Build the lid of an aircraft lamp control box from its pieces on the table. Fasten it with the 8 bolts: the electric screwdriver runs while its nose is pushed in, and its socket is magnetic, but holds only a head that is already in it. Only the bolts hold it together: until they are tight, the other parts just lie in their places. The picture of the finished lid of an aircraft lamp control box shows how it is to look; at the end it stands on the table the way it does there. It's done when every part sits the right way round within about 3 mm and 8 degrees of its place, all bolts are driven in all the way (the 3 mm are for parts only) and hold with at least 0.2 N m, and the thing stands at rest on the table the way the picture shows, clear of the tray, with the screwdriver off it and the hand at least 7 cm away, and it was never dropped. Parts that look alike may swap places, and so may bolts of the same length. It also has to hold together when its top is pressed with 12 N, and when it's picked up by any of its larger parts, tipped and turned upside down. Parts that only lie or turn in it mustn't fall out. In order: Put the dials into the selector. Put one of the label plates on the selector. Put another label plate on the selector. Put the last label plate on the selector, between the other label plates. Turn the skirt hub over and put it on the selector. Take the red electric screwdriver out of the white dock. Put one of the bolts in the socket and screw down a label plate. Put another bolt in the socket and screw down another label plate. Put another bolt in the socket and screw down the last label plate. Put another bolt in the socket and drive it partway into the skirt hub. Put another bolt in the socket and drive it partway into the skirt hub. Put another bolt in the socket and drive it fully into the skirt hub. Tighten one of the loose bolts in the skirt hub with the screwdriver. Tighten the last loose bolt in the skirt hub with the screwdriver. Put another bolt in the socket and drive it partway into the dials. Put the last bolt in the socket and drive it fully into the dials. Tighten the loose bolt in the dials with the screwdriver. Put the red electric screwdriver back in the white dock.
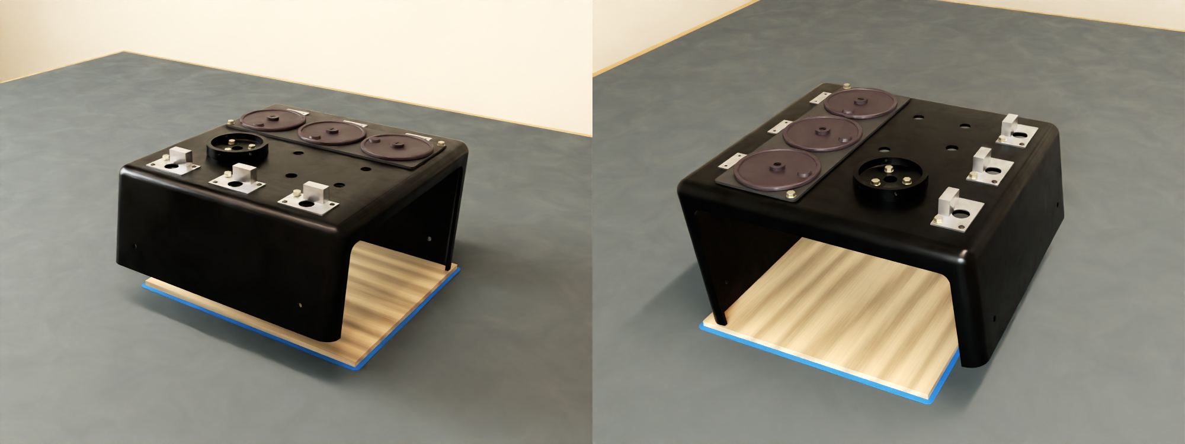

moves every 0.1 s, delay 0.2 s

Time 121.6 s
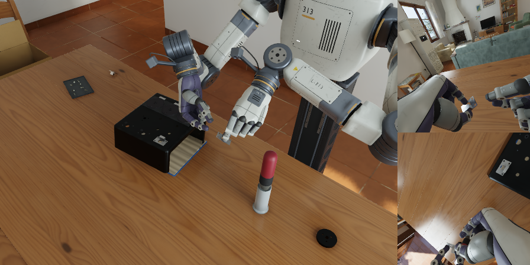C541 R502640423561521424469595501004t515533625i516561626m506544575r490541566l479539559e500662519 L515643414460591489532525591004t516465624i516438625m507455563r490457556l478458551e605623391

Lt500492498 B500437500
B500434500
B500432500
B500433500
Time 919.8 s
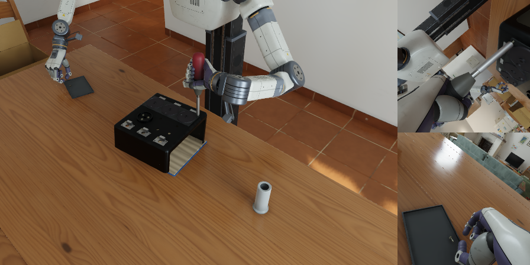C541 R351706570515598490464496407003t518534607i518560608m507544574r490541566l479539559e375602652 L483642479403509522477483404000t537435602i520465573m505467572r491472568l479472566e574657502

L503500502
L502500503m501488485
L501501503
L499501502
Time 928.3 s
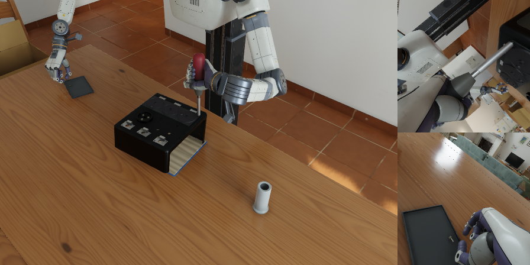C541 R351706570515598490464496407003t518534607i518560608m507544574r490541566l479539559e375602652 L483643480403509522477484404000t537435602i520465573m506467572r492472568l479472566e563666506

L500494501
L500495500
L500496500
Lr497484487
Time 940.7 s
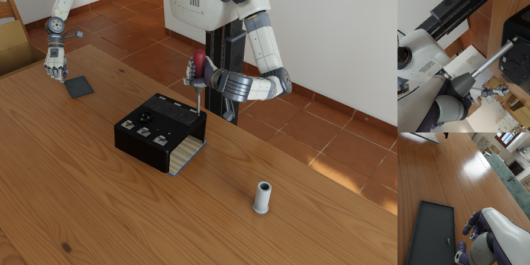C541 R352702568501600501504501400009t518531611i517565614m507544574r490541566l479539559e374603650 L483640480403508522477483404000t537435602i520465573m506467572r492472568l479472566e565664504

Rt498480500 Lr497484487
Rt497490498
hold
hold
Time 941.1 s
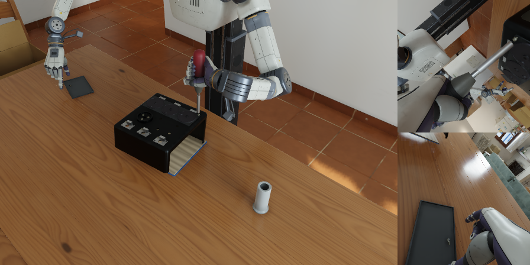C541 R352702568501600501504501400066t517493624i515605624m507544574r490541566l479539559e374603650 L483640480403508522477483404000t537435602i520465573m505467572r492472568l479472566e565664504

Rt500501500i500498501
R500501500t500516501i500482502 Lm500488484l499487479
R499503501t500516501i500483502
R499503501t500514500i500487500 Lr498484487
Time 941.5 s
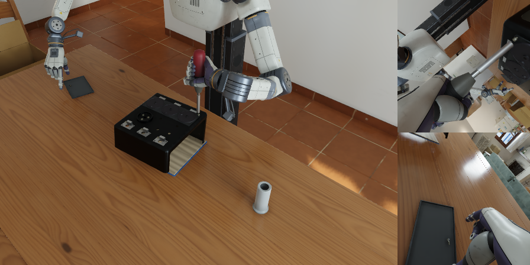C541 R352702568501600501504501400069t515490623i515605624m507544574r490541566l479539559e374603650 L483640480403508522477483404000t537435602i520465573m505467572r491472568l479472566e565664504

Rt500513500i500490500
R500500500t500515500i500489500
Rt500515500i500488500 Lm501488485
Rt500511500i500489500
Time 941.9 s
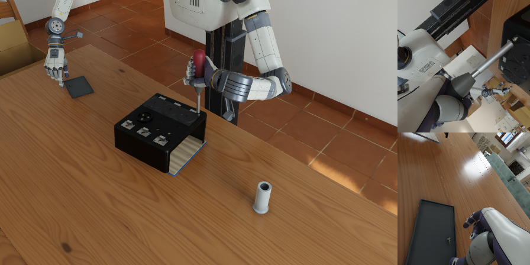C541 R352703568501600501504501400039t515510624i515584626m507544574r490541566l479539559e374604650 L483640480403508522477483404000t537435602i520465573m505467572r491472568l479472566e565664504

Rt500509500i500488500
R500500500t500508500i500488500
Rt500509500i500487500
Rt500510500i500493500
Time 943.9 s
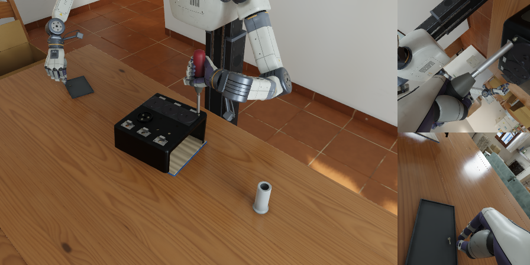C541 R352703568501600501504501400000t515540625i516553626m507544574r490541566l479539559e374604650 L483640480403508522477483404000t537435602i520465573m505467572r491472568l479472566e565664504

R502507501m500500497 Lt497493496
R503507501t500505499i500499500l500500499
R505505501t501507499i501496499 Lm500488484
R507504501m500500498r499501499l500501499 Lr498484487
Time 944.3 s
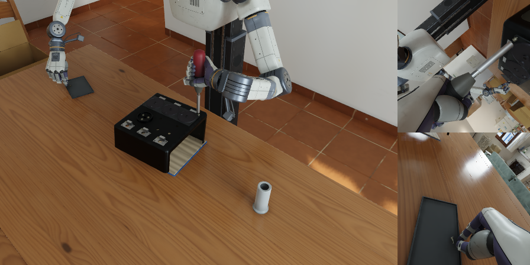C541 R352706568501600501504501400000t515539625i517550625m507544571r490540563l479539557e374606649 L483640480403508522477483404000t537435602i520465573m505467572r491472568l479472566e565664504

R509504501t501506498i501497499m500500499
R510504501i500497499l501500500 Ll498488479
R510502501t501506498i500495498 Lm501488485
R510501501
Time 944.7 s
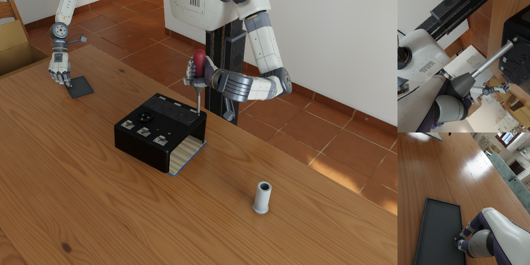C541 R355707568500600501503501400000t514541625i517552626m507544570r490541562l478540556e374606649 L483640480403508522477483404000t537435602i520465573m505467572r491472568l479472566e565664504

R507498501i501494498m500500499r500500499l500500499e501499505
R504494501 Le501498501
R500489501e502497508 Ll499488479
R497486500m500500499
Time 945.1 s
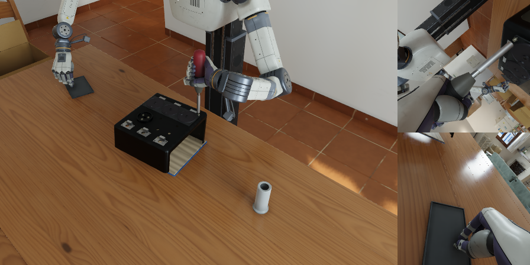C541 R358707568501600501503501400000t514541624i517552626m507544569r490541562l479540556e374605649 L483640480403508522477483404000t537435602i520465573m506467572r491472568l479472566e565665504

R496490501
R495491499e501500505
R496495499 Lr499484487e501498500
Re501502502 Lm500488484
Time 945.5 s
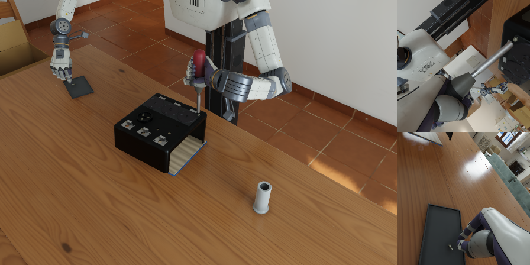C541 R357703568501600501504501400000t514541625i517552626m507544568r490541561l479540555e375603652 L483640480403508522477483404000t537435602i520465573m506467572r491472568l479472566e565664504

Ll499487479
R501502502
Lr498484487
hold
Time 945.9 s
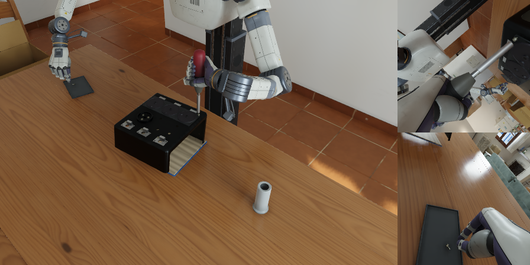C541 R356702568501600501504501400000t514541625i517552626m507544568r490541561l479540555e375604653 L483640480403508522477483404000t537435602i520465573m506467572r492472568l479472566e565664505

hold
Li501493479
Lm499488485
hold
Lt497493496
hold
Lr497484487
hold
Lt497493496i502493479
Lm500488484
hold
hold
Lm501488485r498484487
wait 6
Ll498488479
Lr499484487
hold
hold
Lm500488484
Ll499487479
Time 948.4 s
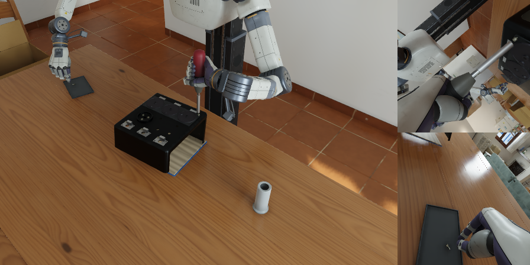C541 R356702568501600501504501400000t514541625i517552626m507544568r490541561l479540555e375604653 L483640480403508522477483404000t536435602i519465573m506467572r492472568l479472566e565664504

Lr498484487
Ri501495499
Rt500497501i499506502
Rt500479503i498524503m500500502r500500501 Lt497493495
Rt498460501i497545500m500500504r500500502l500500501
Rt501454498i499547497m499500505r500499503l500500502 Lm499488485
Rt501467496m499500502r500499503
Rt502482496i501516496m500500502r500499503l500500502 Lr497484487
Ri501506498r500500502
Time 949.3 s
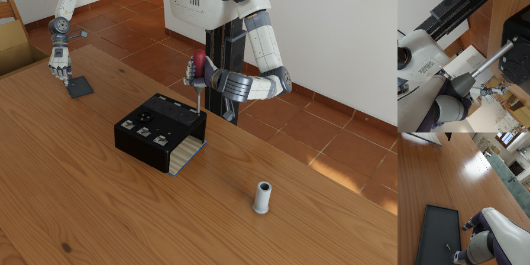C541 R356702568501600501504501400045t513506627i514589628m507544572r490541563l478540556e375604653 L483640480403508522477483404000t536435601i519465573m505467572r492472568l479472566e565664504

Rl500500502
hold
Ri500502499l501500501 Lt497493497m500488484
hold
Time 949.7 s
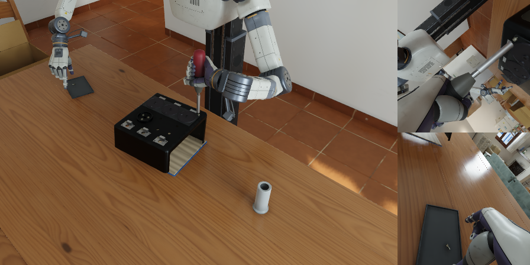C541 R356702568501600501504501400070t515488623i516603625m507544574r490540566l478540559e375604653 L483640480403508522477483404000t536435601i519465573m505467572r491472568l479472566e565664504

Lr498484487
Rt500504501i500498500
R499501502500503498500t500515501i500489500l500499500 Lm501488485
R498503504499508496500t500517498
R496506507499513493500t500514495 Lt498493495
R494508509499517490500t500511488i500492488
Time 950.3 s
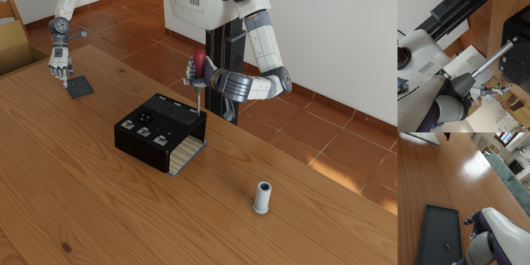C541 R356702568502600501501501400056t515497624i515593627m507544574r490540566l479539560e375604653 L483640480403508522477483404000t536435603i519465573m506467572r491472568l479472566e565664505

R493508509499516490500t500511485i500488482 Lt498492495
R495506508499514492500t501512488i501490484
R497504505499509495500t501513493i501491492 Lr499484487
Ri501490499
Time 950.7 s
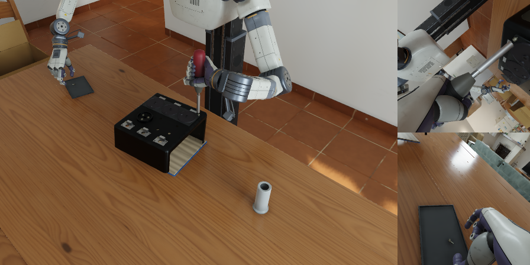C541 R355705571515599497479501402032t516514611i516579612m507544574r490540566l479539560e376606655 L483640480403508522477483404000t537435602i520465573m506467572r491472568l479472566e565664504

Rt501511499i501488500
Rt501507500i502488500
Ri501495500 Lm500488484
Rt500504500i500495500 Lr498484487
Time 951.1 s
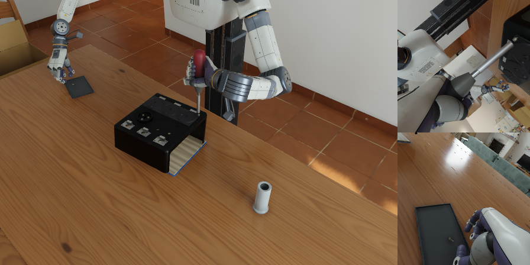C541 R354706572518598496474501403013t517527606i517567608m507544574r490540566l479539560e376607655 L483640480403508522477483404000t537435602i520465573m506467572r492472568l479472566e565664505

Rt500499500i500498499
Rt500500498i501492497m500500499r500500498l500501499
Rt501506496i502488494m500500497r500500497l501500497 Lt497492495
Rt501512494i503486493r500500497l501500497
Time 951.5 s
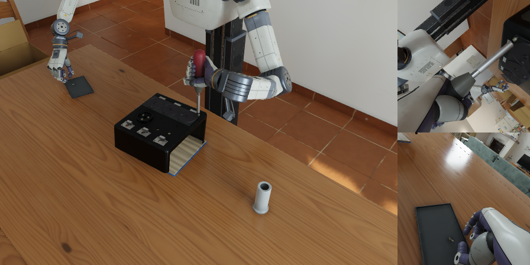C541 R354706572518598496474501403006t517531606i518561608m507544574r490540566l479539560e376606655 L483640480403508522477483404000t537435602i520465573m506467572r492472568l479472566e565664504

Ri501492496m500500497r500500497l501501497
Rt499497502i498510505m500500502r500500502l500500502 Lm499488485
Ri498510505m500499503r500500502l500500502
Rt499496503 Lr497484487
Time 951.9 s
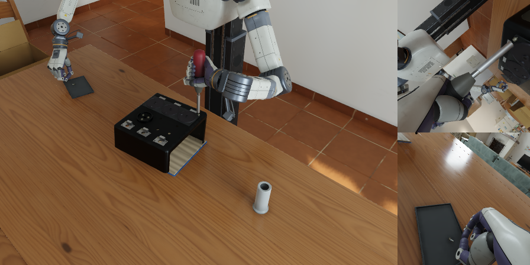C541 R354706572518598496474501403000t518538602i520550603m507544570r490540562l479540556e376606655 L483640480403508522477483404000t537435602i520465573m506467572r492472568l479472566e565664504

R500500500t500498502m499500502r500500502l500500502
hold
Rl500500501
hold
Lm500488484
hold
Lr498484487
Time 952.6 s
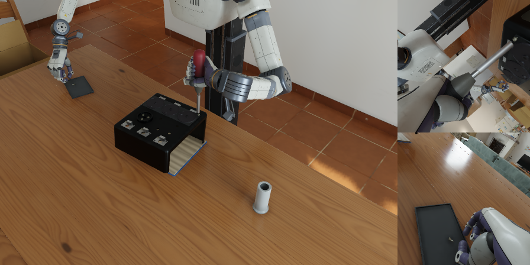C541 R354706572518598496474501403003t517534606i518560608m506543574r490540566l479539560e376606655 L483640480403508522477483404000t537435602i520465573m506467572r491472568l479472566e565664504

hold
Lm501488485
hold
Ll498488480
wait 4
Lr499484487
Ll499488479
hold
Lm500488484
hold
Lr498484487
Lt496492495
hold
Ll499487479
Lm499488485
hold
Lt497492495
Lr497484487
hold
R501501500
R503503499
R507507499 Lm500488484
R509510498
R508511498 Lr498484487
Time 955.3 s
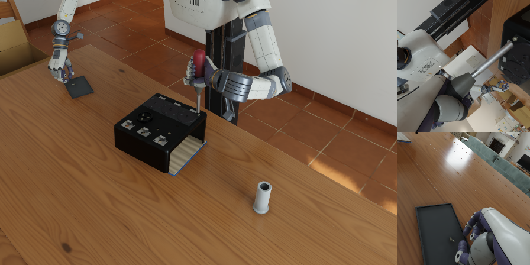C541 R355706572518598496474501403003t517534606i518560608m506543574r490540566l479539560e376607655 L483640480403508522477483404000t536435602i519465573m505467572r491472568l479472566e565664504

R506510498 Lm501488485
R503508499 Lt498492495
R501506500
R500504500
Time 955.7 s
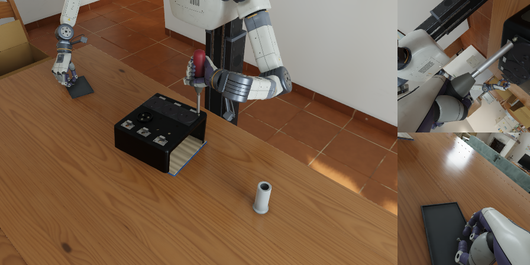C541 R358711571518598496474501403003t517534606i518560608m506543574r490540566l479539560e375608653 L483640480403508522477483404000t536435602i519465573m506467572r491472568l479472566e565664504

R500503501
hold
Lr499484487
R501500500500499500500
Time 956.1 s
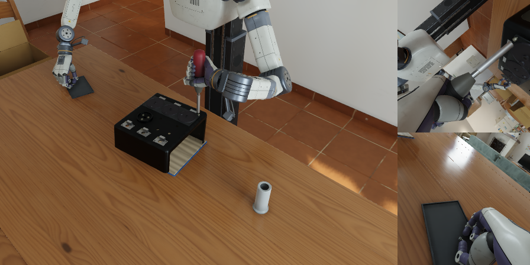C541 R358712571518598496474501403003t517534606i518560608m506543574r490540566l479539560e375610653 L483640480403508522477483404000t537435602i519465573m506467572r491472568l479472566e565664504

hold
R500500500
hold
Lm500488484r498484487l498488479
hold
R500502500
R500503500
R500504501
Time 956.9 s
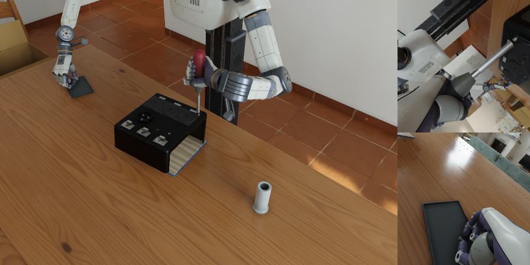C541 R358712571518598496475501403003t517534606i518560608m506543574r490540566l479539560e376610653 L483640480403508522477483404000t537435602i520465573m506467572r492472568l479472566e565664505

Rt500500501
Lm499488485l499487479
hold
Lr497484487
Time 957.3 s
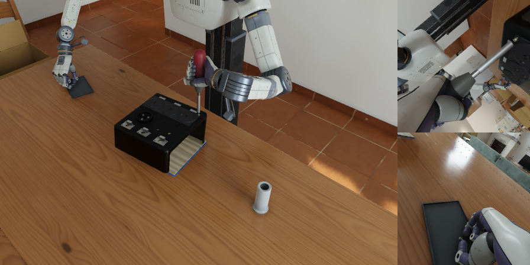C541 R358713571517598496475500403002t518534606i518560607m506543574r490540566l479539560e376610653 L483640480403508522477483404000t537435602i520465573m505467572r491472568l479472566e565664505

hold
Rt500499502
Rt500504501i500496501
hold
Ri501495500 Lt497492495m500488484
Rt500502500i501495500
Lr498484487
R501503501i500496500
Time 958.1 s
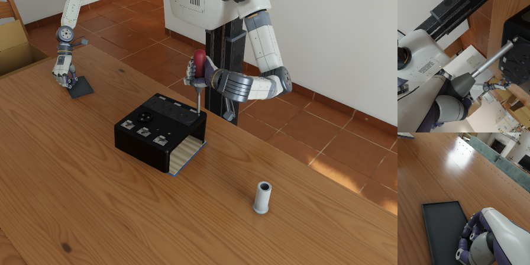C541 R358712571517598496475500403000t518538606i519556608m506543574r490540566l479539560e376610653 L483640480403508522477483404000t537435602i520465573m505467572r491472568l479472566e565664505

Rt500499500i500499500m500500499r500500499 Lm501488485
Rt500501499i500498499m501500497r500500497l500500497
R501504502l501500497
Ri500498499m500500497r500500497
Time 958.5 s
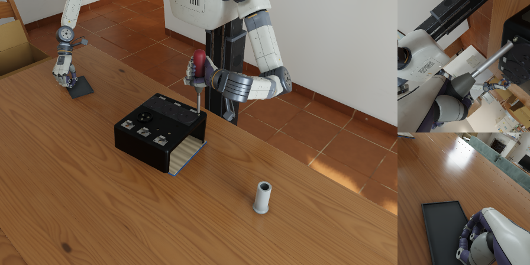C541 R358713571517598496475500403000t518539606i519552607m506543574r490540566l479539560e376610653 L483640480403508522477483404000t537435602i520465573m505467572r491472568l479472566e565664505

Rm500500497r500500497l501501498
Rm500500497l500500498
Ri500498500m500500497r500501498l500500498 Lr499484487
Rm500500497r500501498l500501498e497493492
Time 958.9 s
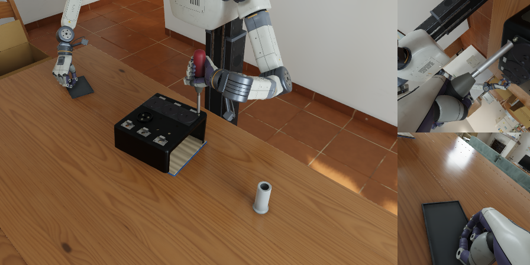C541 R358713571517598496475500403000t518539605i519552607m506543570r490540562l479539556e376611653 L483640480403508522477483404000t537435602i520465573m506467572r491472568l479472566e565664505

Rm500501498
Rr500501498
R500503502t500503499i500497499 Lm500488484
R500502502t500504499m500500498r500501498l500500498 Lr498484487
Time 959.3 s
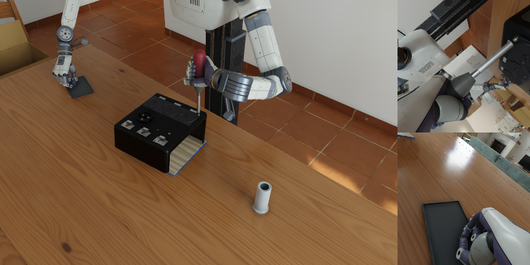C541 R358713571517598496475500403000t518538605i519552607m507544567r490541560l479541554e375608651 L483640480403508522477483404000t537435602i520465573m506467572r492472568l479472566e565664504

R500500502m500500497l500501498
R501496501i501496498r499501498
R501492501m500501498l500501499
R500486501r500501498
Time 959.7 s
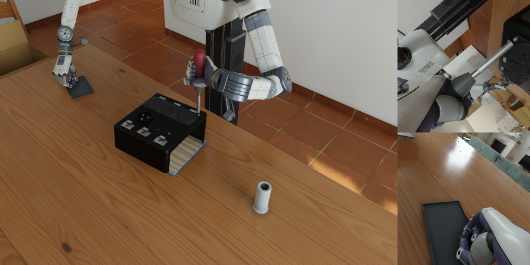C541 R358712571518598496475500403000t518539605i519552607m507544565r490542558l478541552e375608651 L483640480403508522477483404000t537435602i520465573m506467572r492472568l479472566e565664504

R499483501t501504498i501495497r500501499
R500485500 Lm499488485
R500490500
Lr497484487
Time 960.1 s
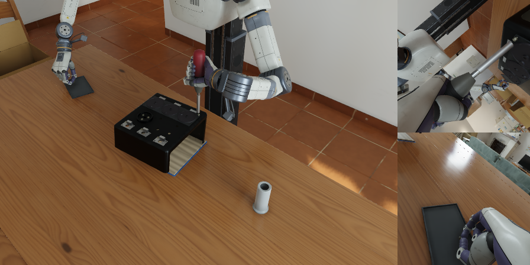C541 R358708571518598496475501403000t518539605i520552607m507545563r490543556l478542551e375604652 L483640480403508522477483404000t537435602i520465573m506467572r492472568l479472566e565664504

hold
hold
hold
hold
Lm500488484
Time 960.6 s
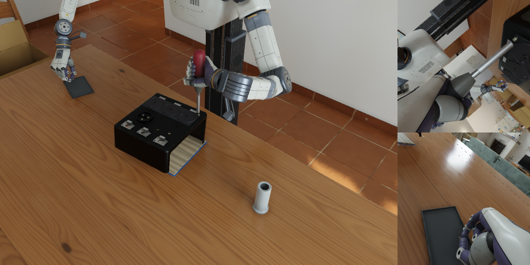C541 R358705571518598496475501403000t518539605i520552607m507545563r490543556l478542551e375602652 L483640480403508522477483404000t536435602i520465573m506467572r492472568l479472566e565664504

Lr498484487
hold
Lm501488485
hold
hold
hold
Lt496492495
hold
Lr499484487
hold
hold
hold
Lt497492495m500488484r498484487
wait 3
Li502493480
Ll498488480
Lt498492495
Lm499488485
hold
hold
Lr497484487
Ll499488479
hold
Lm500488484
Lr498484487
hold
R502498497499501498500 L497497501500499498500
R506496494497502495500 L494494503500497496500
R511492487494503490500 L485492506500494491500m501488485
R516489482492504485500 L476490509500491487500
R520485476489505480500 L465490513500488483500l499487479
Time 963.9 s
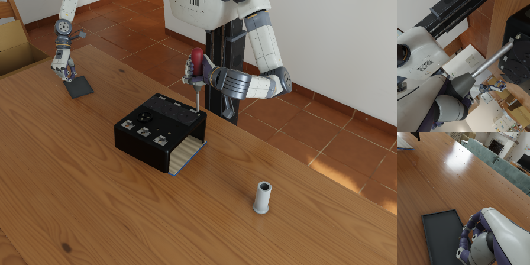C541 R360704569522597493473499404000t518539605i520552607m507545563r490543556l478542551e375603653 L481639480403511519479484403000t537435602i520465573m505467572r491472568l479472566e565664504

R524483472487506477500 L458490515500484480500
R525483471486507476500 L454491516500482480500
R526483470486507476500 L453491517499481482500
R527484471487507476500 L452492517497481486500t497492495
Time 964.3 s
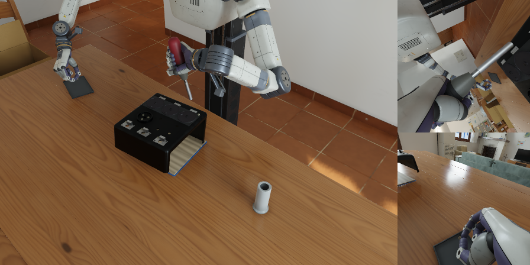C541 R370697558547585476465494407000t518539606i520552607m507545563r490543556l478542551e376610654 L467637485406535502494488401000t537435601i520465573m506467572r491472568l479472566e563661499

R528484470487507476500 L451493517495481489500
R529484469486507476500 L451494517494480492500m500488484r499484487
R529484469486507475500 L450494518494480496500
R530485470486507475500 L450494518493481500500
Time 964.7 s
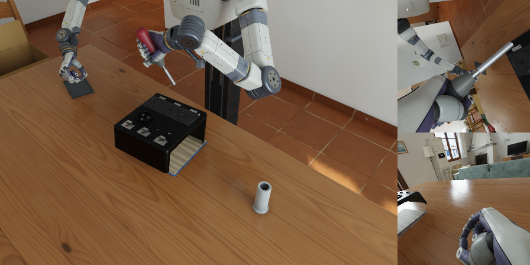C541 R382689545568559457453491412000t518539606i520552607m507545563r490543556l478542551e377619653 L447635490417551476517482403000t537435601i520465573m506467572r491472568l479472566e551655491

R529485471486507476500 L451494518492482504500r498484487e452507508
R530485470486507476500 L451495519492483508500m499488485
R529485469487507476500 L451496518492484512500i502493479
R528486470488506478500 L452497517492486515500
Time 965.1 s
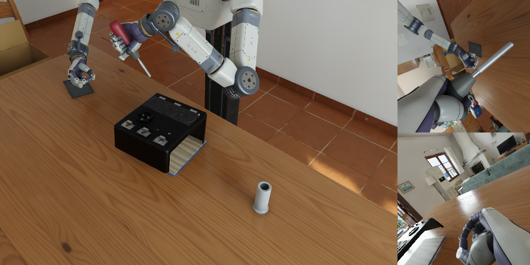C541 R395681531578523442442492419000t518539606i520551607m507545563r490543556l478542551e380632650 L427633496426546450542474413000t537434601i520465573m506467572r492472568l479472566e533655490

R527486472489505480500 L452498517492487518500
R521488478492504485500 L457499516493490518500
R517490484494503490500 L463501514494492516500e484515525
R511493490497502495500 L474501510495495512500e492508513
